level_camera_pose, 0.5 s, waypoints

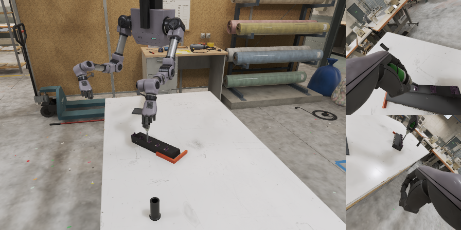R -584 688 1596, 0 100 1, 53 1 -85, 0, tips 16 41 108, 21 50 109, 5 44 70, -11 41 62, -27 38 56. L -135 660 1188, -1 100 8, 11 -8 99, 28, tips 15 -25 124, 22 -68 125, 5 -68 125, -12 -43 56, -28 -40 51. Base. Camera 831, 1 45 89, 100 -2 0
R354672649500600501553501415000t500500500i500500500m500500500r500500500l500500500 L466665547499600508511492599028t500500500i500500500m500500500r500500500l500500500 B500500500

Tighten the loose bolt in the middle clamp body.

Rt501500500i500499500m500500499r500500499 L466667548499600508511492599013t504469489i499518494m499518492r500501500l500501501
